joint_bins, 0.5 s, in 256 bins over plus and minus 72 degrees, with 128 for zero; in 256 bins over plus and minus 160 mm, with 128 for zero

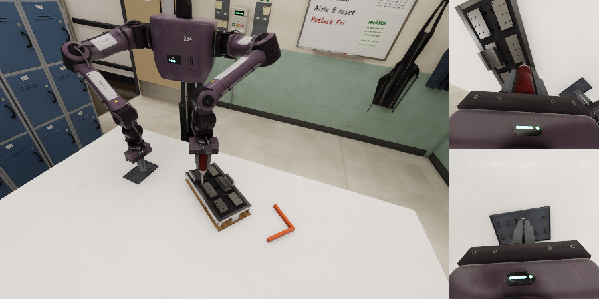R joints 81 29 -123 92 -47 -10 -95, 441 -130 44, 4 7 -100, 91 -41 1, 2. L joints 103 30 -126 90 -60 10 -16, 518 176 186, 1 0 -100, 24 -97 0, 33. Torso joints 818. Base. Camera 1137 272 753, -79 -2 -61, -9 99 9

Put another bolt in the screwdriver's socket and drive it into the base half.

111 152 130 141 197 127 97 1 134 127 130 131 124 132 119 54 130 128 128 128
